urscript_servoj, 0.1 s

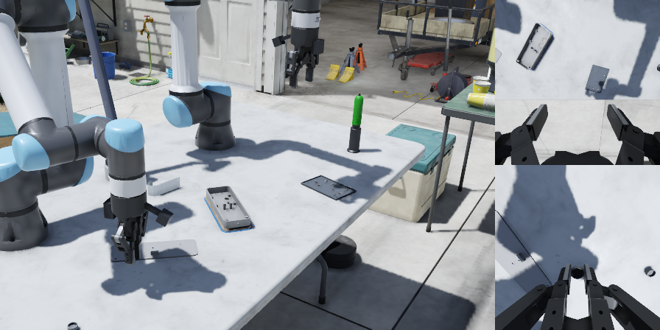R joints -16 -3 135 131 90 -35, 451 -395 88, 0 -1 -100, 32 -95 1, 19. L joints 8 -2 90 88 90 8, 516 219 360, 0 0 -100, 0 100 0, 85. Camera 1243 -1134 758, -51 76 -40, 83 56 2
servoj([-0.2810, -0.0579, 2.3517, 2.2943, 1.5700, -0.6038]) # right
rq_move(197) # right
servoj([0.1421, -0.0271, 1.5674, 1.5396, 1.5708, 0.1423]) # left
rq_move(0) # left

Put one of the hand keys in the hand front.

servoj([-0.2325, -0.0733, 2.3452, 2.2737, 1.5698, -0.7173]) # right
rq_move(254) # right
